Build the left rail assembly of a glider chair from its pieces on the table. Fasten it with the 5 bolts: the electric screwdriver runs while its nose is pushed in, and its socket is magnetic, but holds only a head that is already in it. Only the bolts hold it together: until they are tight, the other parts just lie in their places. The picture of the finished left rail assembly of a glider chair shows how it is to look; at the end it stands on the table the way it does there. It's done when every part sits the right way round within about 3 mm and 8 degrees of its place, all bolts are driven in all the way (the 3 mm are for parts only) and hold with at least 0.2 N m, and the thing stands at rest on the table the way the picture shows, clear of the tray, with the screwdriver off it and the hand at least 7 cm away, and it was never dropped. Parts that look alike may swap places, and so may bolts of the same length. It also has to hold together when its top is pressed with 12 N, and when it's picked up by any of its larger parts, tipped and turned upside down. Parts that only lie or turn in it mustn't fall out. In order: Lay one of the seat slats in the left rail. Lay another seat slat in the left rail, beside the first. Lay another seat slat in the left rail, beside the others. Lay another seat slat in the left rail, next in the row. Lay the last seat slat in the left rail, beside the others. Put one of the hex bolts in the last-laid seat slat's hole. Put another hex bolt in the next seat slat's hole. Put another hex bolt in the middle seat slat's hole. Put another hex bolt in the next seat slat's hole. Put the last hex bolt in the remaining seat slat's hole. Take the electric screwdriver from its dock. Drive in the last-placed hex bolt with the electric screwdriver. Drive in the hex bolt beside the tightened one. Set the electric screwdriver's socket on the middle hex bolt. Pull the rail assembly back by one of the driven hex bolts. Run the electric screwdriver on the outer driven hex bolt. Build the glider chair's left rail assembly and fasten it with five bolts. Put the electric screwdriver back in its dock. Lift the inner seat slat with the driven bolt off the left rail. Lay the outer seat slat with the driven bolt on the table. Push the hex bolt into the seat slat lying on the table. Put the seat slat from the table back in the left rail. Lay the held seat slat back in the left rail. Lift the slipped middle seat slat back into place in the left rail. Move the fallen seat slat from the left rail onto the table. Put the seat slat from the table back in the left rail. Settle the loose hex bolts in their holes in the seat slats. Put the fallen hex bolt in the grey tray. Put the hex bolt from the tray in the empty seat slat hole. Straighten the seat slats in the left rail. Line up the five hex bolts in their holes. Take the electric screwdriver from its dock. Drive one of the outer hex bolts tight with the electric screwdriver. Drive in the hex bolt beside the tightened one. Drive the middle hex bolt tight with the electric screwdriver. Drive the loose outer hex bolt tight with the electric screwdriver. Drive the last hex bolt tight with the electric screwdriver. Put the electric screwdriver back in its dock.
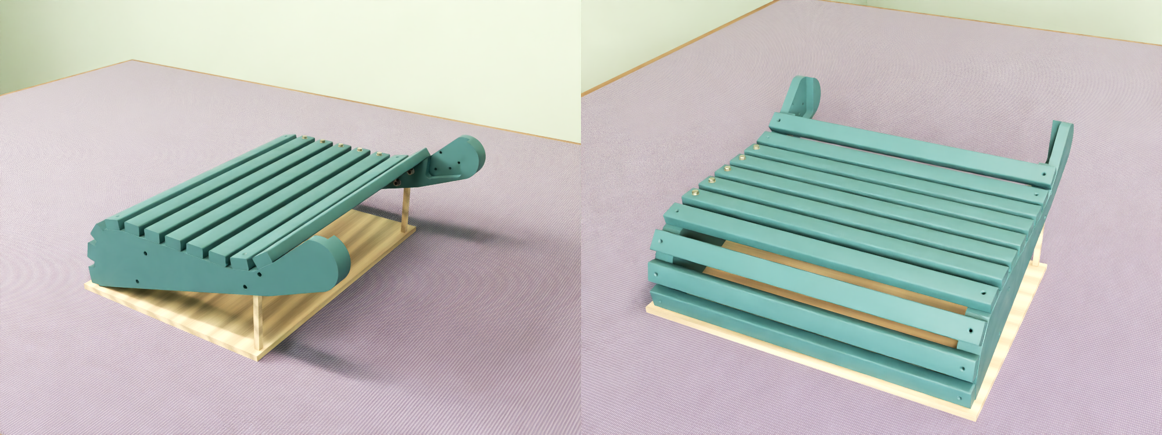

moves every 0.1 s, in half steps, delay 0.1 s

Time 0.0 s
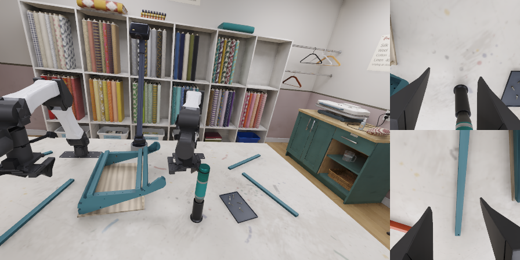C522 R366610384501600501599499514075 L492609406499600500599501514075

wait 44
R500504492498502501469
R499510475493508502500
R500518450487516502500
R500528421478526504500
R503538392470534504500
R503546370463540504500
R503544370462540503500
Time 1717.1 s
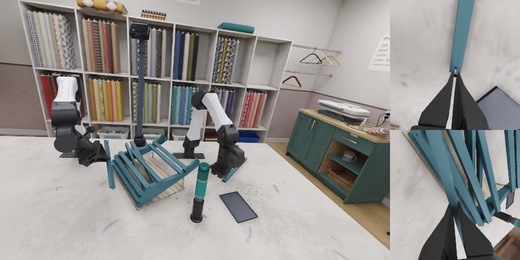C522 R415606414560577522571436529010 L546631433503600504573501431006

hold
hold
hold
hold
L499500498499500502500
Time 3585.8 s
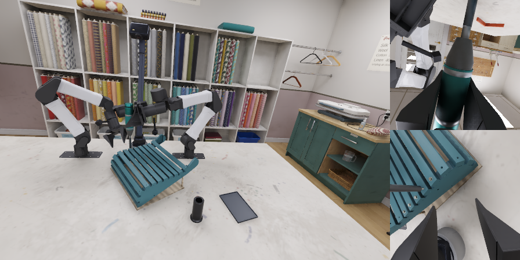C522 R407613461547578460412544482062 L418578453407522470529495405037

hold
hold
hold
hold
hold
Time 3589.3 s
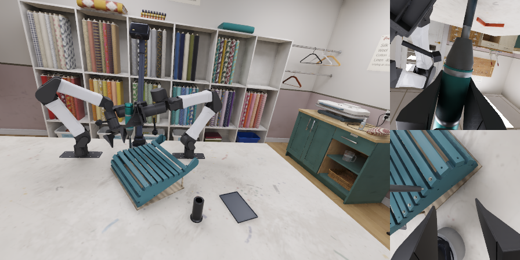C522 R406613461547578460412544482062 L418578453407522470529495405037

hold
hold
hold
hold
hold
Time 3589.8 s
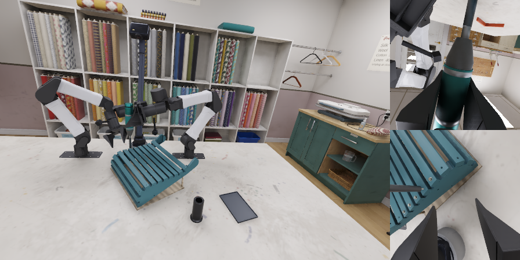C522 R406613461547578460412544482062 L418578453407522470529495405037

L488444492491500518500
L493476496496500507500
L506524502505500491500
L526586510518500468500
L539622516524500455500
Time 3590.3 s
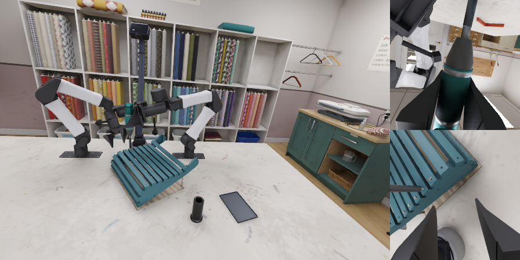C522 R406613461547578460412544482062 L418578453407523470529495405037

L541626516524500453500
hold
L541620516
hold
hold
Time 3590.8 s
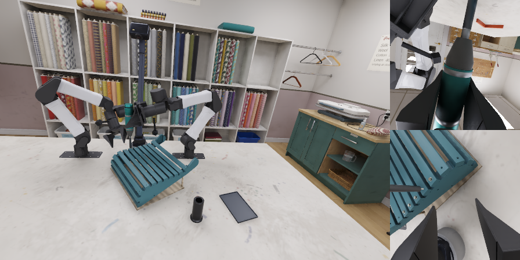C522 R406613461547578460412544482062 L419580453408524471529496404037

hold
L541618516523498457500
hold
hold
hold
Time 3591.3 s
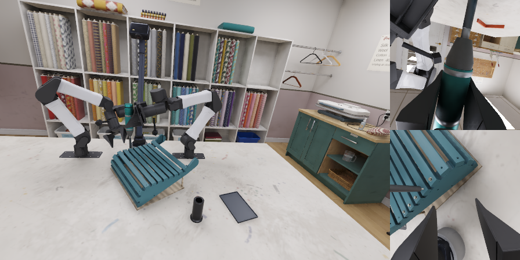C522 R406613461547578460412544482062 L419580453407524471529496404037

hold
hold
hold
hold
hold
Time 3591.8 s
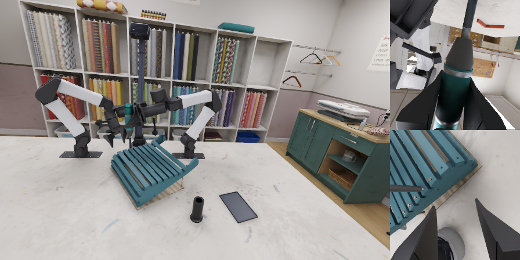C522 R406613461547578460412544482062 L419580453407524471529496404037

hold
hold
hold
hold
hold
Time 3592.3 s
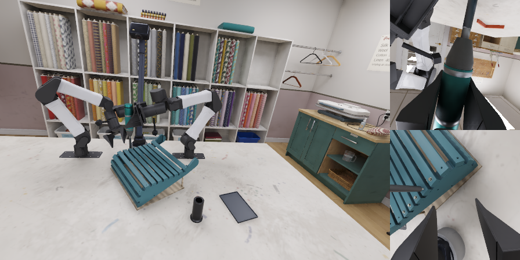C522 R406613461547578460412544482062 L418580453407525471529496404037

hold
hold
hold
hold
hold
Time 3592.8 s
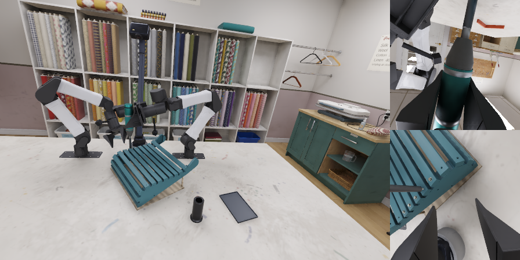C522 R406613461547578460412544482062 L418580453407525471528496404037

hold
hold
hold
hold
hold
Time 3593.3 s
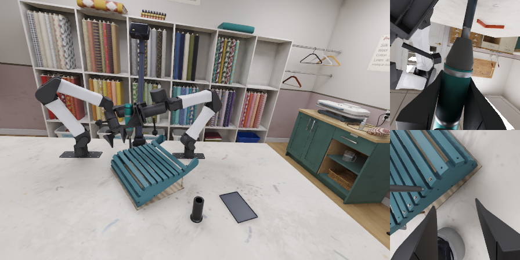C522 R406613461547578460412544482062 L418580453407525471529496404037

hold
hold
hold
hold
hold
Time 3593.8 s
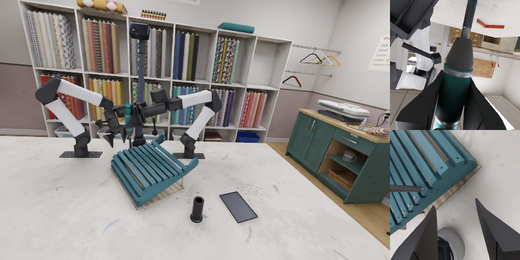C522 R406613461547578460412544482062 L418580453407525471528496404037

hold
hold
hold
hold
hold
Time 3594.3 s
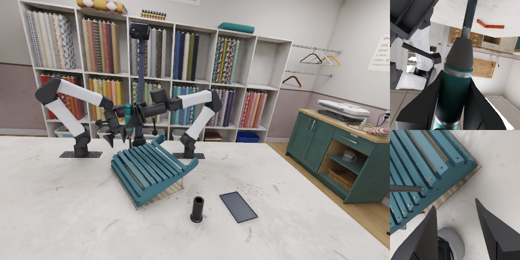C522 R406613461547578460412544482062 L418580453407525471529496404037

hold
hold
hold
hold
hold
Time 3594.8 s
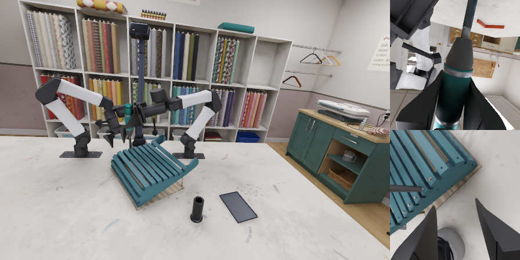C522 R406613461547578460412544482062 L418580453407525471528496404037

hold
hold
hold
hold
hold
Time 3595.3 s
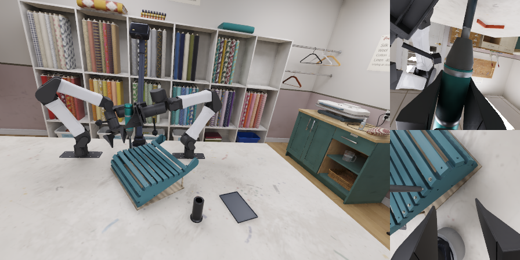C522 R406613461547578460412544482062 L418580453407525471529496404037

hold
hold
hold
hold
hold
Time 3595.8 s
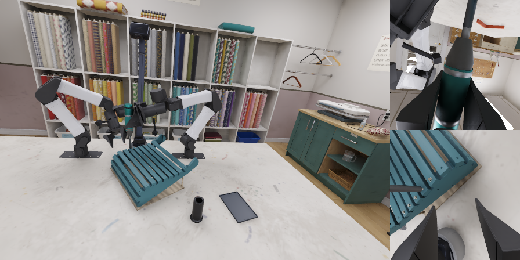C522 R406613461547578460412544482062 L418580453407525471529496404037

L543616517523498457500
L543618517
L543620517524498455500
L542624519
L544626519
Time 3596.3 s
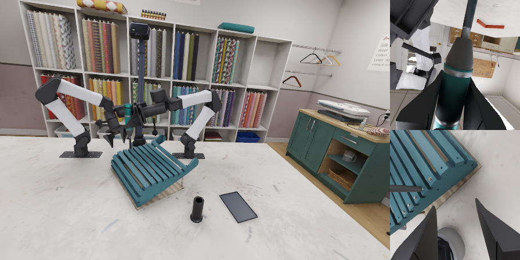C522 R406613461547578460412544482062 L418580453407525471528496404037

L544626519524498453500
L544628519
L544632519525498451500
L546634520
L546634520527498452500
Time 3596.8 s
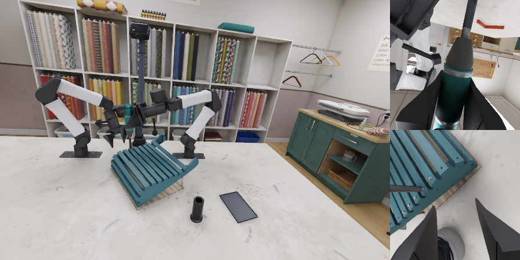C522 R406613461547579460412544482062 L418581453407525472528496404037

L546636520
L548638520527498450500
L548640520
L550640523528498448500
L552640522
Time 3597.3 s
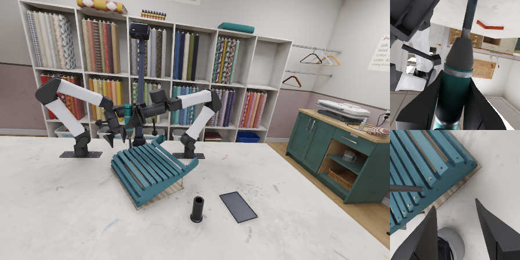C522 R406613461547579460412544482062 L418581453408526472528496404037

L553642524528498448500
L553644524
L553644524528498446500
hold
hold
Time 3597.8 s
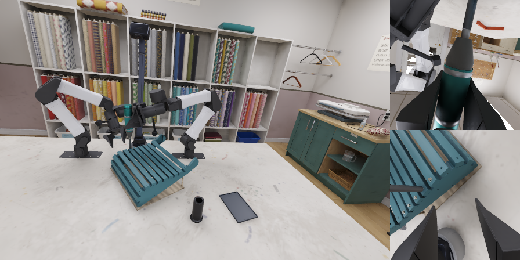C522 R406613461547579460412544482062 L418581453408526472528496404037

hold
hold
L553642524528498448500
hold
hold
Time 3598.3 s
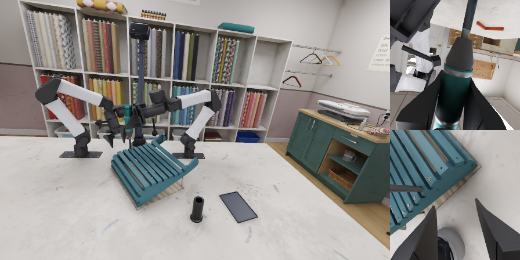C522 R406613461547579460412544482062 L418582453408526472528496404037

hold
hold
hold
hold
hold
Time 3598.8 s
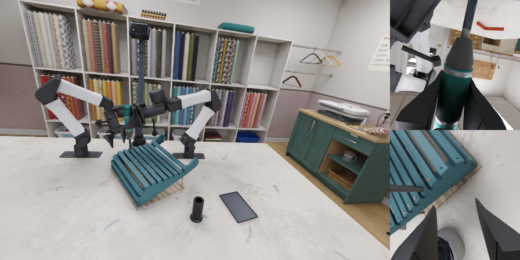C522 R406613461547579460412544483062 L418582453408526472528496404037

hold
hold
hold
hold
hold
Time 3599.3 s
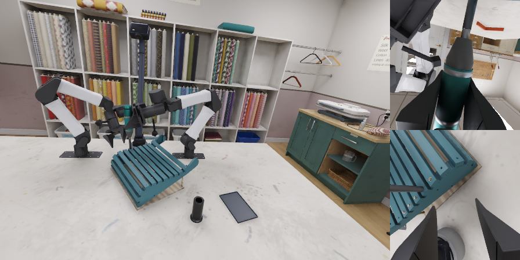C522 R406613461547579460412544483062 L418582453408526472528496404037

hold
hold
hold
hold
hold
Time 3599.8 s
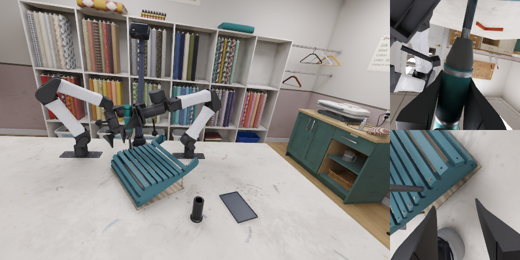C522 R406613461547579460412544483062 L418582453408526472529496404037

hold
hold
hold
hold
hold
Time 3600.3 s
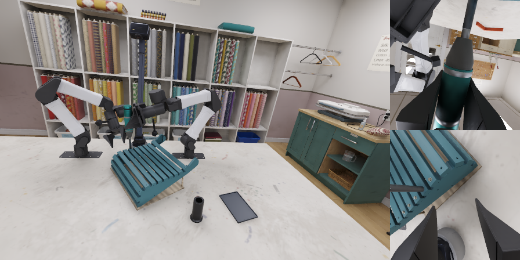C522 R406613461547579460412544483062 L418582453408526472529496404037

hold
hold
hold
hold
hold
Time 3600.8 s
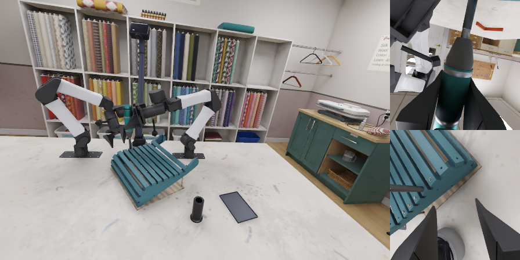C522 R406613461547579460412544483062 L418582453408527472529496404037

hold
hold
hold
hold
hold
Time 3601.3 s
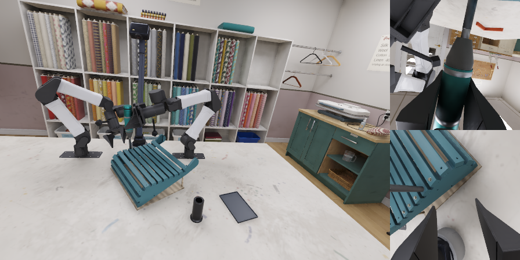C522 R406613461547579460412544483062 L418582453408527472529496404037

hold
hold
hold
hold
hold
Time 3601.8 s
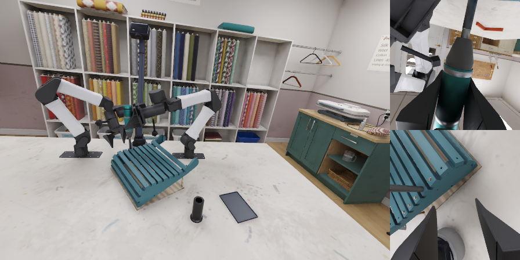C522 R406613461547579460412544483062 L418582453408527472529496404037

hold
hold
hold
hold
hold
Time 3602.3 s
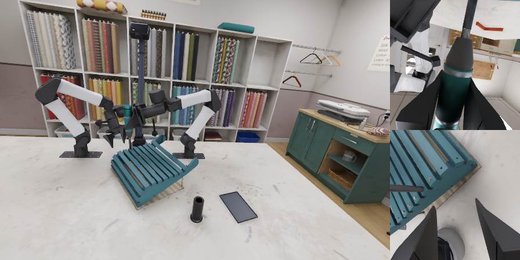C522 R406613461547579460412544483062 L418582453408527472529496404037

hold
hold
hold
hold
hold
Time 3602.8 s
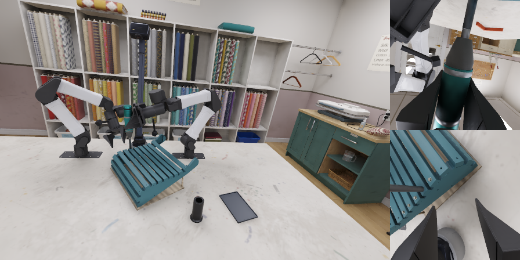C522 R406613461547579460412544483062 L418582453408527472529496404037

hold
hold
L555642527
L555648527528498446500
L555652527531498444500
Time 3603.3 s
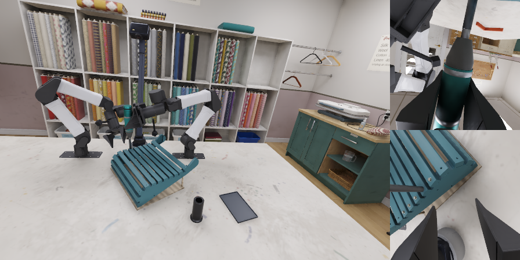C522 R406613461547579460412544483062 L418582453408527472529496404037

hold
hold
hold
hold
hold
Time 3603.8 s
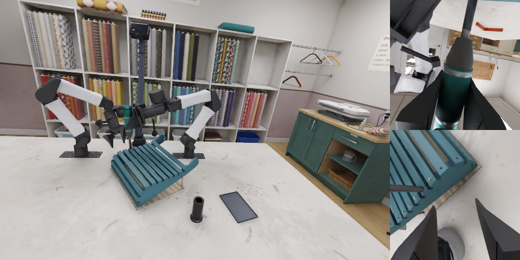C522 R406613461547579460412544483062 L418582453408527472529497404037

hold
L555648527
hold
hold
hold
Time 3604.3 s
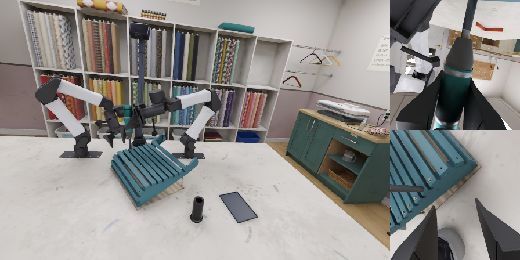C522 R406613461547579460412544483062 L418583453408527472529497404037

hold
L555648527
hold
hold
hold
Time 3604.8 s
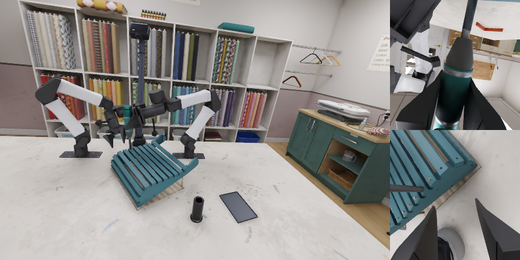C522 R406613461547579460412544483062 L418583453408527472529497404037

L557648527
hold
hold
L554650528529498444500
L554652528
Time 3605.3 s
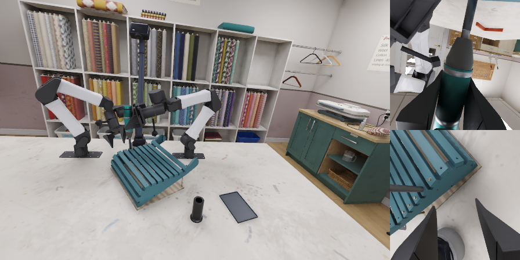C522 R406613461547579460412544483062 L418583453408527472529497404037

hold
hold
hold
hold
hold
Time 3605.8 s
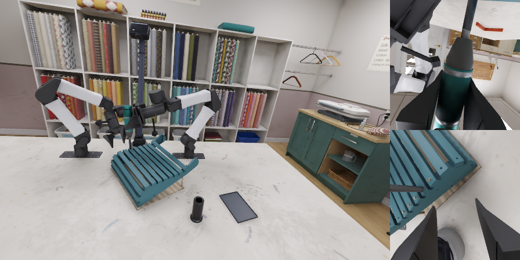C522 R406613461547579460412544483062 L417583453408528472528497404037

hold
hold
L557650525
hold
hold
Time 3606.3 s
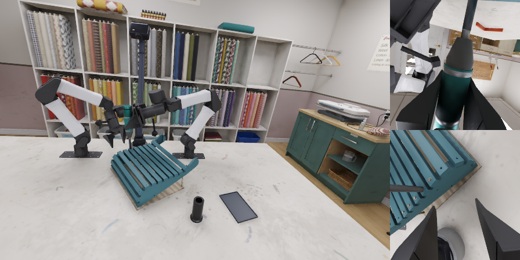C522 R406613461547579460412544483062 L417583453408528472528497404037

hold
hold
hold
hold
hold
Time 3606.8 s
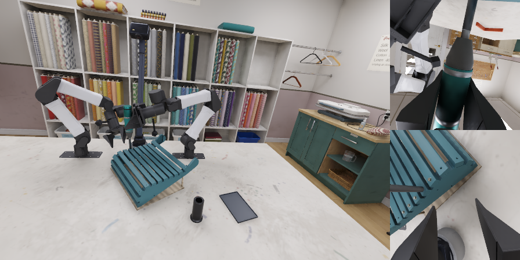C522 R406613461547579460412544483062 L418583453408528472528497404037

hold
hold
hold
hold
hold
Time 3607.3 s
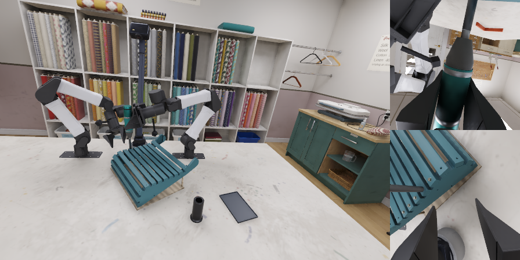C522 R406613461547579460412544483062 L418583453408528472528497404037

hold
hold
hold
hold
hold
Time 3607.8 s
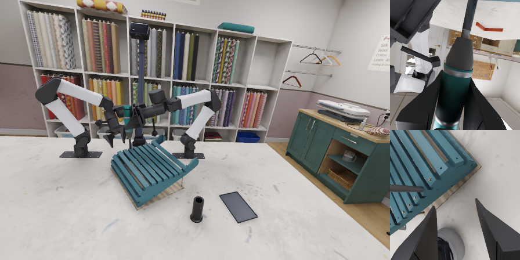C522 R406613461547579460412544483062 L418583453408528472528497404037

hold
hold
hold
hold
hold
